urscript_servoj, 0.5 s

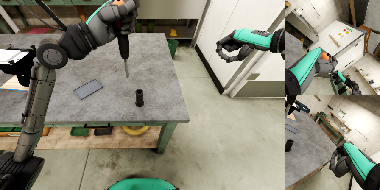R joints 12 76 6 116 94 -45 -14, 518 -288 285, 34 24 -91, 75 52 42, 0, tips 17 41 106, 20 52 107, 7 45 64, -10 42 58, -21 41 52. L joints 31 23 -17 129 63 -40 75, 460 -13 444, -5 -99 11, -99 3 -13, 0, tips 36 -64 103, 20 -37 69, 6 -35 68, -9 -32 63, -22 -33 59. Torso joints 243. Base. Camera 137 -1 530, 64 -1 -77, -1 -100 0
servoj([0.2055, 1.3213, 0.1068, 2.0201, 1.6482, -0.7891, -0.2442]) # right
rq_move(255) # right
set_thumb([0.017, 0.041, 0.106]) # right
set_index([0.020, 0.052, 0.107]) # right
set_middle([0.007, 0.045, 0.064]) # right
set_ring([-0.010, 0.042, 0.058]) # right
set_little([-0.021, 0.041, 0.052]) # right
servoj([0.5405, 0.3930, -0.2925, 2.2467, 1.0979, -0.7057, 1.3087]) # left
rq_move(255) # left
set_thumb([0.036, -0.064, 0.103]) # left
set_index([0.020, -0.037, 0.069]) # left
set_middle([0.006, -0.035, 0.068]) # left
set_ring([-0.009, -0.032, 0.063]) # left
set_little([-0.022, -0.033, 0.059]) # left
set_torso([0.243])
set_base([0.000, 0.000, 0.0000])

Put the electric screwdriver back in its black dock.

servoj([0.2029, 1.3210, 0.1095, 2.0207, 1.6479, -0.7892, -0.2442]) # right
set_thumb([0.018, 0.044, 0.105]) # right
set_index([0.019, 0.049, 0.106]) # right
set_ring([-0.010, 0.041, 0.058]) # right
servoj([0.4749, 0.3755, -0.3748, 2.1404, 1.1253, -0.5737, 1.1421]) # left
set_thumb([0.034, -0.065, 0.102]) # left
set_index([0.021, -0.046, 0.055]) # left
set_middle([0.005, -0.044, 0.060]) # left
set_ring([-0.010, -0.044, 0.056]) # left
set_little([-0.021, -0.039, 0.050]) # left
set_base([0.000, 0.000, 0.0001])
